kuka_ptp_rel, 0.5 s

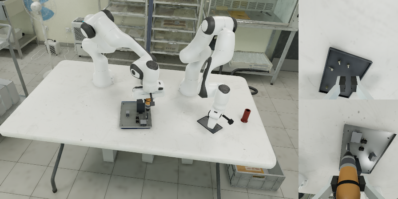R joints 5 32 45 107 -20 61 -141, 477 72 185, -15 -7 -99, 34 -94 1, 35. L joints -36 20 12 147 -17 14 -124, 466 515 41, -1 0 -100, 90 -43 -1, 9. Camera 1648 196 1075, -80 -8 -60, -13 99 4

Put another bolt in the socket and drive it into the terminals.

R: PTP_REL {A1 0.12, A2 0.20, A3 -0.10, A4 -0.09, A5 -0.13, A6 -0.08, A7 0.07}
R: GRIP(0.1)
L: GRIP(9.8)
